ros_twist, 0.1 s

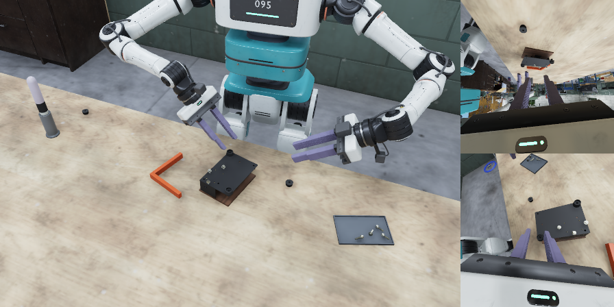R 394 -36 107, 5 63 -78, 80 -49 -35, 36. L 461 185 180, 5 -86 -51, 99 12 -10, 36. Base. Camera 1271 244 918, -70 -22 -68, -29 96 -1

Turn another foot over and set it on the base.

right_twist: {linear: {x: -0.003, y: -0.022, z: 0.041}, angular: {x: 0.25, y: 0.94, z: -1.06}}
right_gripper: {position: 0.036}
left_twist: {linear: {x: -0.018, y: -0.001, z: -0.062}, angular: {x: 0.29, y: -1.21, z: -0.73}}
left_gripper: {position: 0.036}
cmd_vel: {linear: {x: 0.000, y: 0.000}, angular: {z: 0.00}}
